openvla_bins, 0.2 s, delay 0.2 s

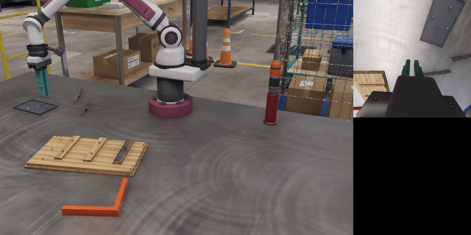R -474 -89 1310, 1 93 37, 28 -36 89, 10. Camera 1318, -1 -91 -41

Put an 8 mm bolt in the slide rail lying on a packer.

102 127 153 130 105 119 32
